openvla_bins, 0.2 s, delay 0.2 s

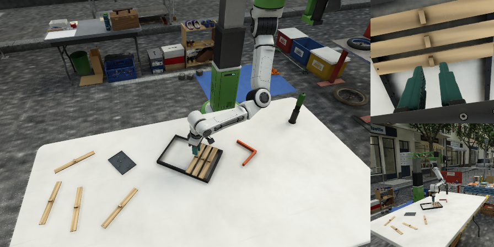R 61 149 1233, 2 73 68, -44 62 -65, 24. Base. Camera 1032, -3 -73 -68

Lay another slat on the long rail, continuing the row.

128 128 128 128 128 128 64 128 128 128
